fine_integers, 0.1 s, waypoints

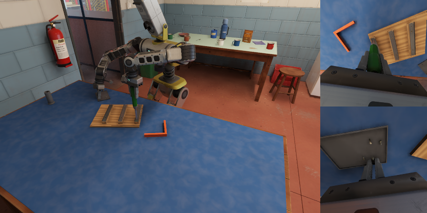R 456 -258 18, 24 -6 -97, 27 96 1, 10. L 439 195 209, 0 0 -100, 17 -99 0, 28. Base. Camera 977 959 734, -59 -60 -55, -71 70 -1
45551,-25769,1794,3898,28710,-382,957,43893,19501,20889,-31271,-2693,-5,2771,0,0,0

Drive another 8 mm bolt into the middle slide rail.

45540,-25789,1814,3961,28748,-385,979,43907,19165,21008,-31218,-2700,19,4,2,-4,1
